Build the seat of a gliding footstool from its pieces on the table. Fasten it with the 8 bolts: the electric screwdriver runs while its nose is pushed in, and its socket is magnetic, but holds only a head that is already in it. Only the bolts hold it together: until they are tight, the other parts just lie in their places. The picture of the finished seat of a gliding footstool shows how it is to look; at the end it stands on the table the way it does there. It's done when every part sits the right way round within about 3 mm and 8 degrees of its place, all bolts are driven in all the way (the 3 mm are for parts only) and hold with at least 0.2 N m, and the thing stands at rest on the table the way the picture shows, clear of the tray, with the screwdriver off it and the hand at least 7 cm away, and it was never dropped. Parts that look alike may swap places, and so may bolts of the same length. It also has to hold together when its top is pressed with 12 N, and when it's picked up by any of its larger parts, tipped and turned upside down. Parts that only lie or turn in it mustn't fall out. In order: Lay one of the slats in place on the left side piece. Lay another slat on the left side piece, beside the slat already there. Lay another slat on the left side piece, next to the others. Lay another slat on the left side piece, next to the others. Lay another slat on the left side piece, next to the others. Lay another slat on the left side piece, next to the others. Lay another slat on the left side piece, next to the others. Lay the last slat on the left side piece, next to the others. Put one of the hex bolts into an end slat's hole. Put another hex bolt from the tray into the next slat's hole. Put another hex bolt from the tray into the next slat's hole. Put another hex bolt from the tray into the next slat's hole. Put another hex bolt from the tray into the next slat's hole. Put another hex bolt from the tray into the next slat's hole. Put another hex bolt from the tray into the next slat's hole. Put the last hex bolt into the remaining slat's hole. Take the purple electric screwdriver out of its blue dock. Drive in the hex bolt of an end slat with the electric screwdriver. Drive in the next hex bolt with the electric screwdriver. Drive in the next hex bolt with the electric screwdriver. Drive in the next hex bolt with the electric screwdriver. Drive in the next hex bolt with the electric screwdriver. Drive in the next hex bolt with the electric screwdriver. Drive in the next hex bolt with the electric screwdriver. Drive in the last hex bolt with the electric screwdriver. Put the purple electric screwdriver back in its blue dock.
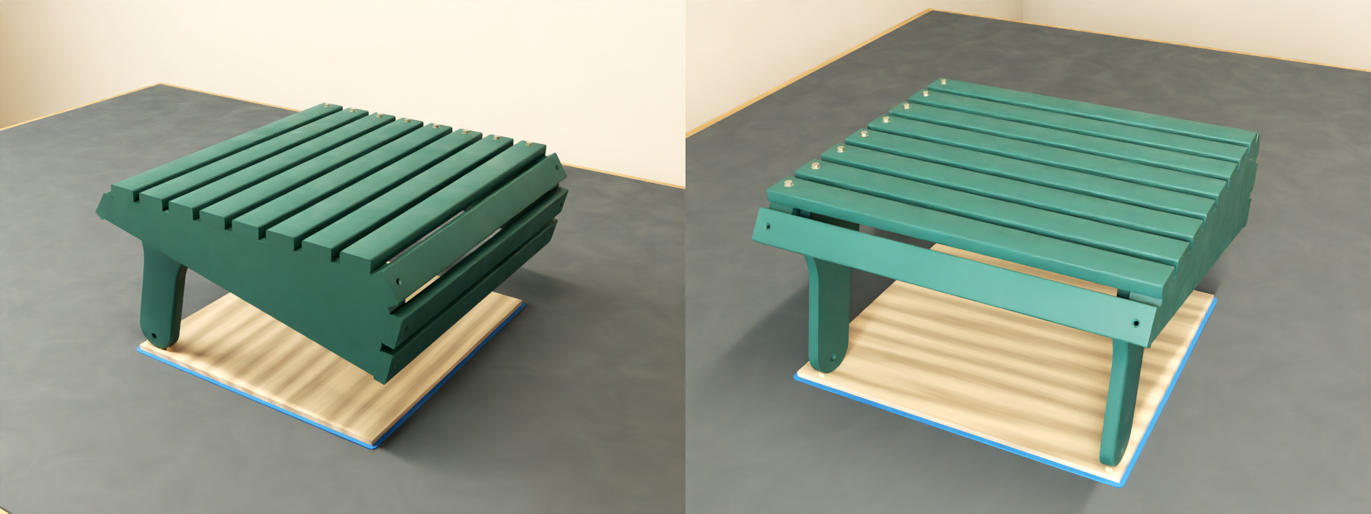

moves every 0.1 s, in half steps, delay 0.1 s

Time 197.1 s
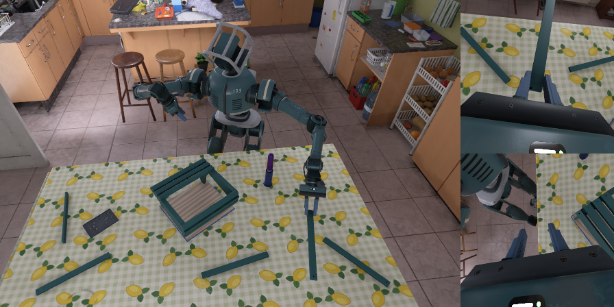C544 R443730566543588518531504405044e377720608 L585770441489571430401499515025e609736552

R528480492469456499500e518484475 L493402515499500504500
R528480492471456502500e516470485 L485412529500500510500
R529480490471456502500 L474434541505500532500
R527482488471454502500e519480478 L466452548512500554500
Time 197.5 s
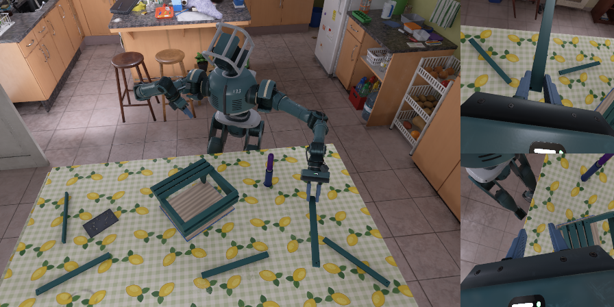C544 R449726565538592511561484422044e381716603 L583749444487571431401496515025e610731552

R527484490472454504500e520472484 L463468555521500562500
R528482492472454504500e520468486 L461476561524500563500e524498528
R528482492474454504500e520472484 L459480562529500562500
R529484490474454506500e521468488 L458480566531500561500
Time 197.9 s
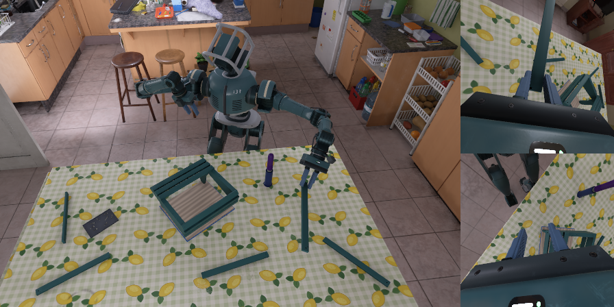C544 R455722563533594504584473453044e385710599 L576741456457568440412453511025e615731557

R529484488474454506500 L458484568536502558500
R529480490474454506500e524478483 L459482571540504557500
R529480490475452509500e523468489 L456482568543506555500
R529480490477452509500e524466493 L455486563546508552500
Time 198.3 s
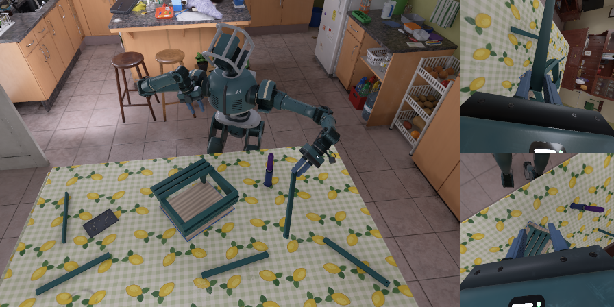C544 R461718561528596496595472491044e390705595 L567736470429556458441420494025e619731563

R527480490477454509500 L457482564546510548500
R527480490477454511500 L456480566549514544500
R529480488477452511500e527470492 L453474561552516541500
R530482486479452512500e525466498 L450474556553518539500
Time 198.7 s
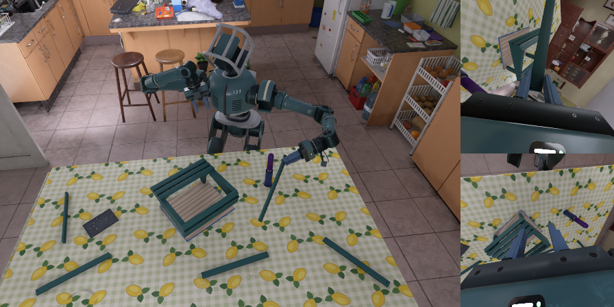C544 R466714559523597488593481530044e396699592 L557732485409537482470411466025e621733566

R525484487479456512500 L447474553554520535500
R523488489481460512500 L448476549554522531500
R520504492488472509500 L446474545555526529500
R515522495495486505500 L445472541556530525500
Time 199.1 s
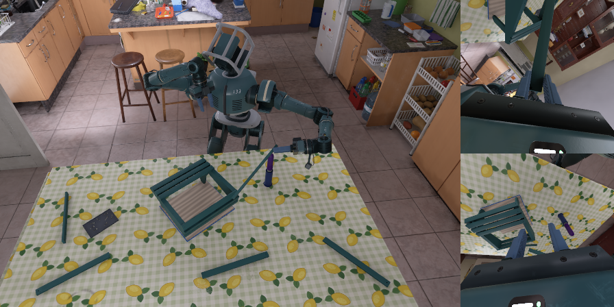C544 R472711557520596481579496562044e402694591 L546727496401514507484426435025e619734564

R510530494 L442472536554532523500e472512463
R504526493 L439472531553534520500
R503514497 L440474527550538516500
R500504500 L442478521550542514500
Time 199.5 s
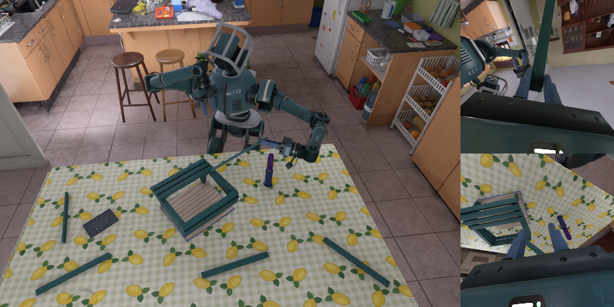C544 R474716555519596480575500567044e402696588 L533721504406489532476455414025e613738556

L441476517549544511500
L441476517545546508500
L445476518541546507500
L449476515538544505500
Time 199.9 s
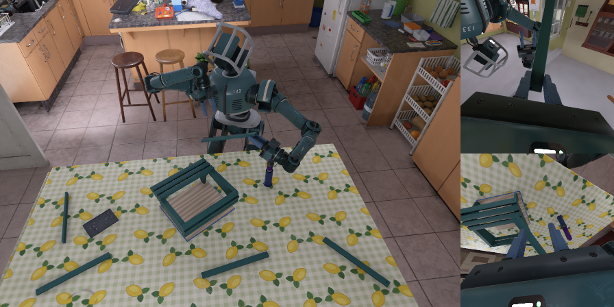C544 R474717555519596480575500566044e402696588 L520716509423466554448485416025e600743545

L460480511528536502500
L473486508518526502500
L487492503510514502500
hold
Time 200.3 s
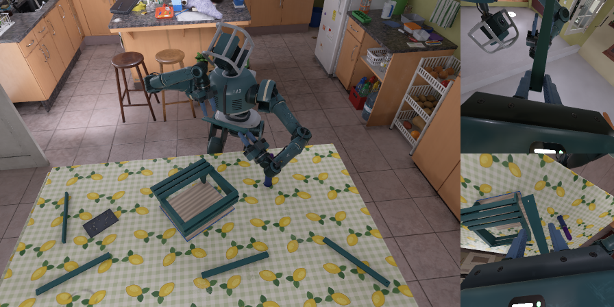C544 R474717555519596480575500566044e402696588 L511712512440451564427500432025e588746538

hold
hold
hold
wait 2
B503497507
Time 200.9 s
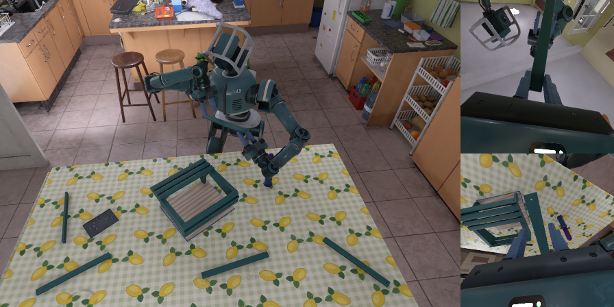C544 R474717555519596480575500566044e402696588 L511712512442450564426501433025e587746538

B508491523
L498500500502500500500 B515484540
B520479552
B521478555
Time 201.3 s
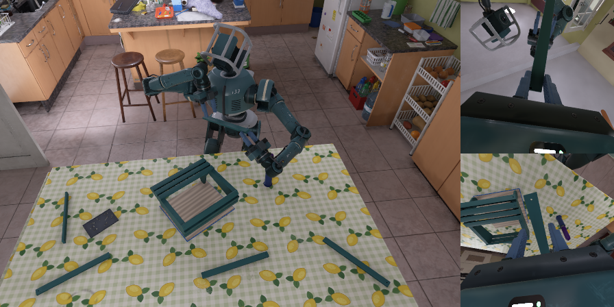C544 R475717551520596481570500571044e401696580 L514712511438450560430501429025e589746541

B518480549
L502500500 B513486535
B506494517
hold
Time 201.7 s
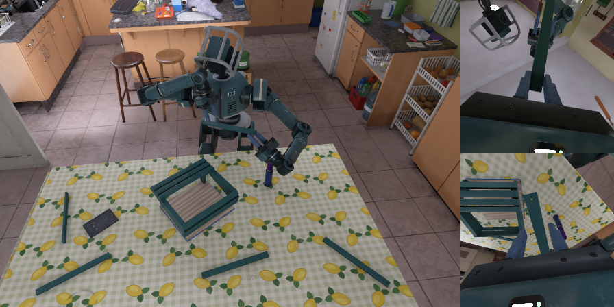C544 R477717543523596484559499581044e400696560 L522712508430450550441501419025e591746550

hold
hold
hold
hold
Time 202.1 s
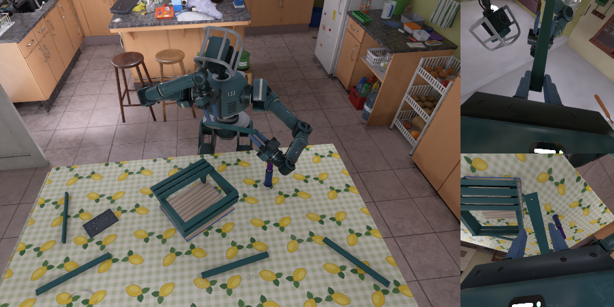C544 R478717543523596484559500581044e400696560 L522712509429450550442501419025e591746550

hold
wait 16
R502510500
R504524499
R504530499
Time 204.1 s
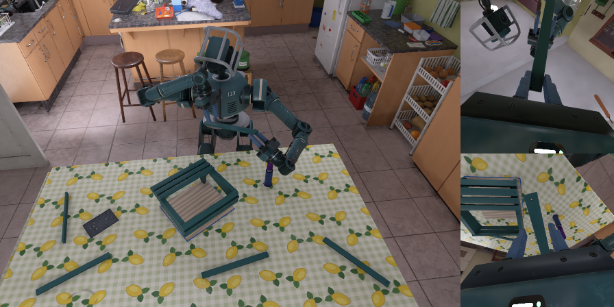C544 R478718543523596484559500581044e400696560 L522712509429450550442501419025e591746550

R504528499
R504524499
R504522499
R504514499
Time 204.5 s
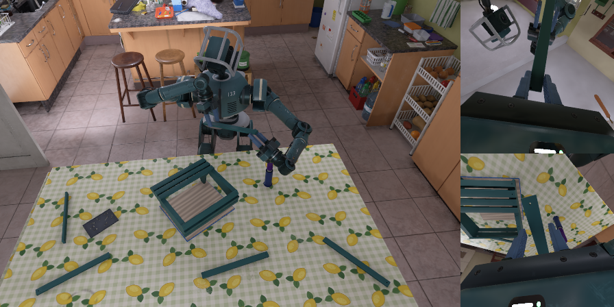C544 R479724542523596484559500581044e400699558 L522712509429450550442501419025e591746550

hold
hold
R500500500498498500460
R500500500498498500460
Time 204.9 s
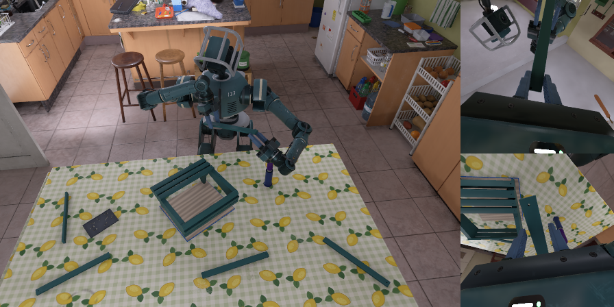C544 R479725542523596484559500581044e400700558 L522712509429450550442501419025e591746550

R500500500500500498460
R500500500500500498465
R500500500500500500500
hold
